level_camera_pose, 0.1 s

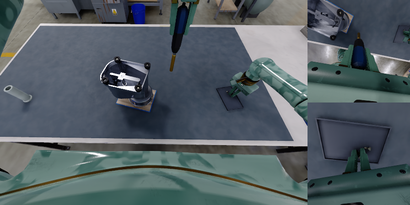R 452 575 357, 0 100 0, -50 0 87, 9. L 70 191 328, 0 100 0, 100 0 -2, 28. Base. Head 1 62. Camera 1350, 0 89 46, 100 0 0
R613644339500600500450500587009 L517548332500600500600500498028 B500500500 E500500

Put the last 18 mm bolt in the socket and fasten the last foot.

R613644339500600500450500587000 L517548332500600500600500498018
